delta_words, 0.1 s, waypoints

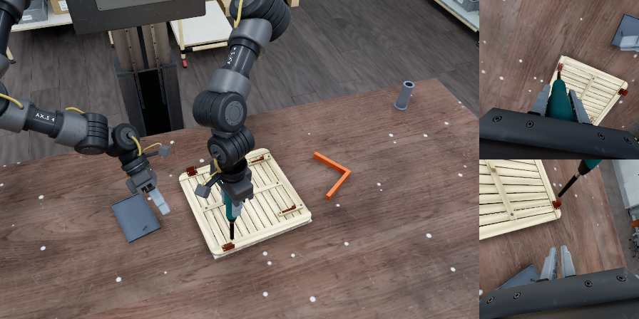R -189 886 629, 49 73 -47, 17 -61 -77, 9. L -13 804 581, 0 100 0, -54 0 84, 34. Base. Camera 1007, 1 74 67, 100 -1 0

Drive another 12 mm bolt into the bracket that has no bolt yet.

R left 19 down 16 near 4 tipnear 4 ccw 7 tipleft 23 open 1 L down 15 away 1 tipaway 0 close 34 B500500500
